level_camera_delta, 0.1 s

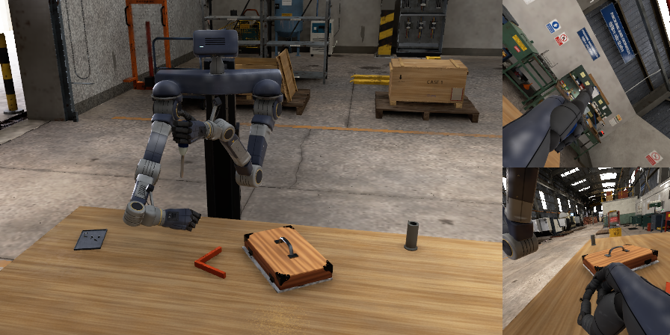R -218 855 1702, 44 62 65, 90 -29 -32, 0, tips 18 39 106, 20 51 108, 7 45 63, -10 43 56, -22 42 51. L -285 461 1630, -97 -19 -16, -18 12 98, 0, tips 64 -96 79, 21 -40 76, 5 -38 76, -11 -35 74, -29 -46 76. Base. Camera 946, 0 35 93, 100 1 0

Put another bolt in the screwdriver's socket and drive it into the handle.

R506487503516509496500t501504498i501496498m500500500r500500500l500500500 L500500499500500499500t500500500i500498495m500498493r500499493l500500498 B500500500
